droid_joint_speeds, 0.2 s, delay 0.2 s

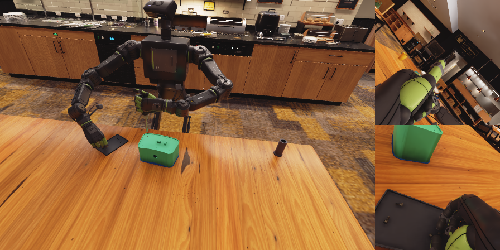R joints 60 39 -66 60 102 -58 -42, 580 -224 14, -14 13 -98, 63 78 2, 2, tips 18 34 106, 19 60 107, 6 44 74, -10 40 66, -22 39 59. L joints 72 33 -80 79 3 39 160, 522 -35 311, -49 -87 8, -87 47 -14, 0, tips 65 -95 80, 22 -40 76, 5 -36 73, -11 -35 73, -29 -46 78. Torso joints 373. Base. Camera 1303 288 748, -80 -8 -59, -13 99 5

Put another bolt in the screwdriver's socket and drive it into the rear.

[-0.04, -0.02, 0.01, -0.04, 0.00, 0.03, -0.05, 0.97, 0.000, 0.000, 0.000, 0.000, 0.000, 0.000, 0.000, 0.000, 0.000, 0.000, 0.000, 0.000, 0.000, 0.000, 0.000, 0.00, 0.00, 0.00, 0.00, 0.00, 0.00, 0.00, 1.00, 0.000, 0.000, 0.000, 0.000, 0.000, 0.000, 0.000, 0.000, 0.000, 0.000, 0.000, 0.000, 0.000, 0.000, 0.000, 0.000, 0.000, 0.000, 0.00]
